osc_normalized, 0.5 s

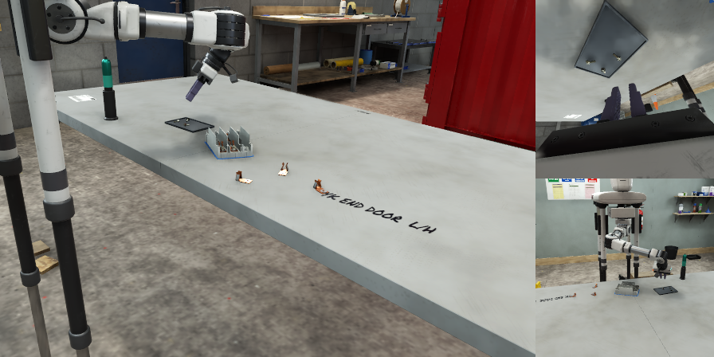R 691 179 866, -48 31 -82, -56 -83 1, 16. Base. Camera -194 -1081 1210, 65 65 -38, 72 -70 4

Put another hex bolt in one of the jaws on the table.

[0.023, 0.284, -0.397, 0.094, 0.133, -0.043, 0.70, 0.000, 0.000, 0.000]
